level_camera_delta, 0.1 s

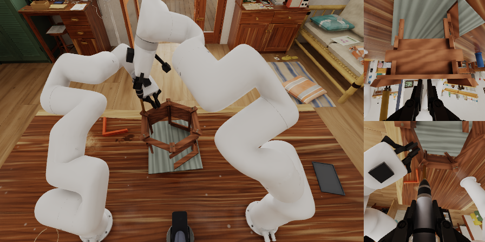R -171 427 558, -35 93 -6, 21 1 -98, 30. L -128 603 612, 50 54 -68, 81 -1 59, 10. Camera 804, 0 77 64, 100 0 0

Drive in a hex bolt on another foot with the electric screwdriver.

R499507500500500499471 L499507499500500501501
